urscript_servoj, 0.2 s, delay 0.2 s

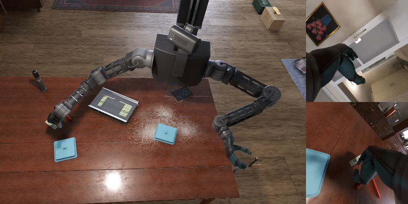R joints 7 55 9 77 20 -96 66, 401 -718 82, -19 11 -97, 0 -99 -12, 8, tips 17 31 106, 18 63 108, 6 44 74, -10 40 66. L joints 94 68 -103 126 -5 -86 8, 577 389 375, 42 91 0, -91 42 0, 75, tips 15 -2 125, 21 -92 126, 4 -92 125, -12 -92 122. Torso joints 406. Base. Camera 1093 -94 1419, -60 -2 -80, -14 99 8
servoj([0.1207, 0.9678, 0.1571, 1.3507, 0.3543, -1.6820, 1.1540]) # right
rq_move(235) # right
set_thumb([0.017, 0.031, 0.106]) # right
set_index([0.018, 0.063, 0.108]) # right
set_middle([0.006, 0.044, 0.074]) # right
set_ring([-0.010, 0.040, 0.066]) # right
servoj([1.6429, 1.1789, -1.7956, 2.1943, -0.0788, -1.5036, 0.1460]) # left
rq_move(56) # left
set_thumb([0.015, -0.002, 0.125]) # left
set_index([0.021, -0.092, 0.126]) # left
set_middle([0.004, -0.092, 0.125]) # left
set_ring([-0.012, -0.092, 0.122]) # left
set_torso([0.406])
set_base([0.000, 0.000, 0.0000])

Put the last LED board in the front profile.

servoj([0.0199, 0.9446, 0.3060, 1.3104, 0.2237, -1.6780, 1.4264]) # right
rq_move(233) # right
set_thumb([0.017, 0.030, 0.107]) # right
servoj([1.6424, 1.1784, -1.7960, 2.1937, -0.0797, -1.5044, 0.1461]) # left
set_base([0.000, 0.000, 0.0002])
